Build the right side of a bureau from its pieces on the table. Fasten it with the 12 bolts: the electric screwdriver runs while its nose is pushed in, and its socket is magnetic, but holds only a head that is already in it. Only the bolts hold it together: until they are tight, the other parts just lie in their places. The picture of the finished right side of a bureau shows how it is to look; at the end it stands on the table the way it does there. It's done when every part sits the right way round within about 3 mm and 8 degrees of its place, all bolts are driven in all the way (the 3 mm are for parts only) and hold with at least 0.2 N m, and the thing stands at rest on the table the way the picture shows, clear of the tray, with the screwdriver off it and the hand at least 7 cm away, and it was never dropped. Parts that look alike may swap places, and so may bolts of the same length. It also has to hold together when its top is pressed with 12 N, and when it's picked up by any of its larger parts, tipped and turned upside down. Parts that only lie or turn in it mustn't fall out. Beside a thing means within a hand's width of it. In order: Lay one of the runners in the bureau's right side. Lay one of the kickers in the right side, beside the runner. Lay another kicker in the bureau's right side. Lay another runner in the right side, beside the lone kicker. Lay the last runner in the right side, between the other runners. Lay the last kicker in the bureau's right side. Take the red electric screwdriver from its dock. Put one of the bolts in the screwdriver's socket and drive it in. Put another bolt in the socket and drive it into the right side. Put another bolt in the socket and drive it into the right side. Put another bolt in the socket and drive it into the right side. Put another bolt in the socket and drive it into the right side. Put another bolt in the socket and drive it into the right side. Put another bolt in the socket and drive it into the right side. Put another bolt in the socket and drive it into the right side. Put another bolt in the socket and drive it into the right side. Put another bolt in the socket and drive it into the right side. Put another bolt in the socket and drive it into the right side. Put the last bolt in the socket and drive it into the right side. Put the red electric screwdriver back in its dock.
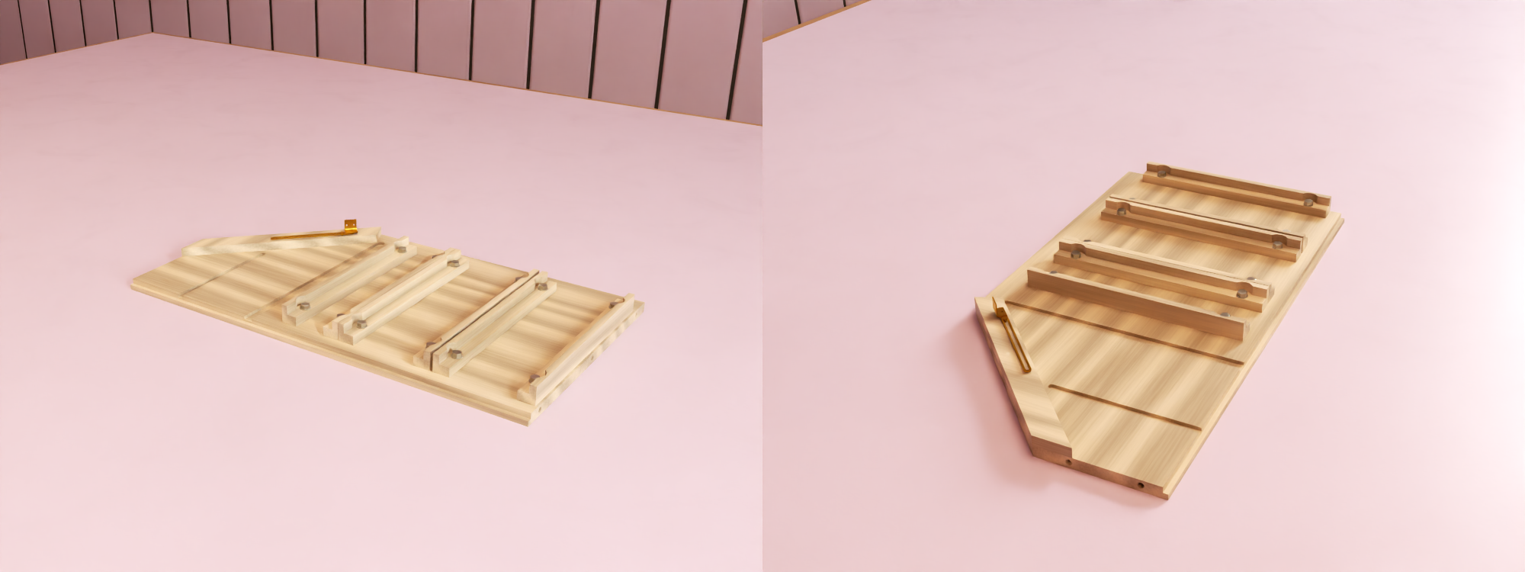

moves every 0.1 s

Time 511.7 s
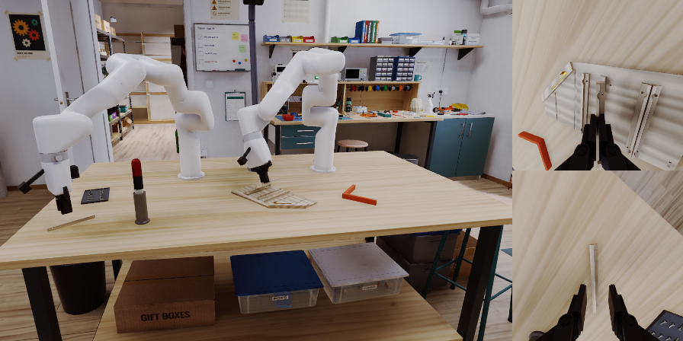C517 R343605491500600500430500571030e406502566 L507603553527592471433540562003e567488614

R498500499500500501500 L499516501501508494500
L500514501
L499509500
hold
hold
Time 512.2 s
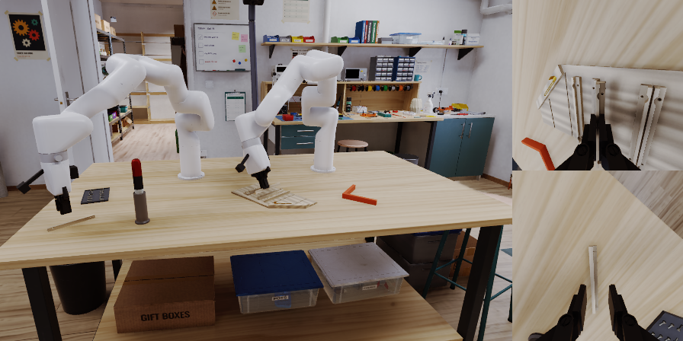C517 R343605491500600500430500571030e406502565 L506609553529591470437542566003e565490610

hold
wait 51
R500500500500500500488
R499502497 L500501500
R497504494 L501503500
R494508489500499500500 L501505500499501500500
